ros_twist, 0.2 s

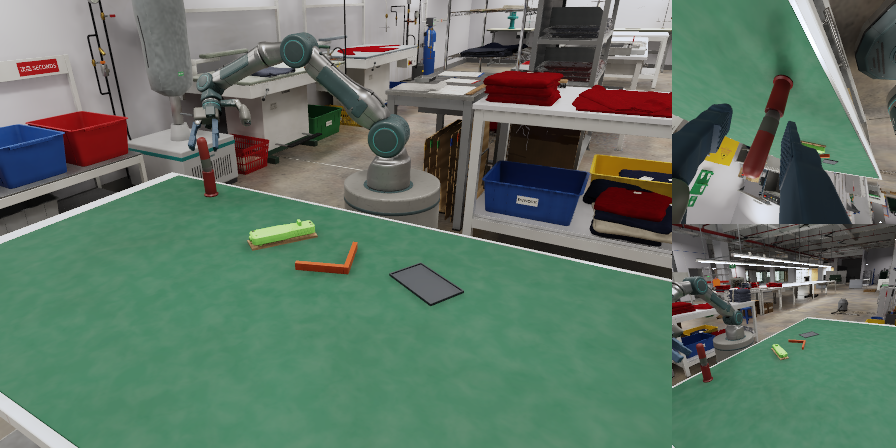R 317 -535 149, 54 45 -71, -65 76 -1, 62. Base. Camera 1442 656 588, -77 -48 -43, -52 85 -2

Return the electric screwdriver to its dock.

finished: true
